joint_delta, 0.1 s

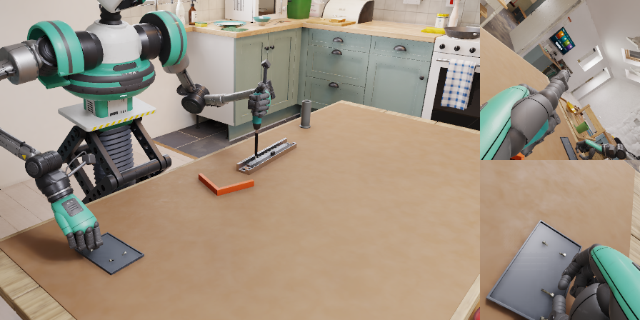R joints 38 84 -55 103 72 -38 26, 462 -396 23, -13 11 -99, 99 2 -13, 1, tips 17 35 106, 18 59 108, 6 43 74, -10 40 66, -21 39 60. L joints -1 28 21 110 116 -72 20, 418 217 245, -17 -98 3, -98 17 -1, 0, tips 65 -96 79, 22 -46 81, 5 -44 81, -12 -37 78, -29 -51 78. Torso joints 238. Base. Camera 1334 -843 658, -60 69 -41, 75 66 1

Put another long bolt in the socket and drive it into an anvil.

R500500500500500499500500t500500500i499501499m500500500r500500500l500500499 L497499501503500500500500t500500500i500499498m500499497r500499497l500500500
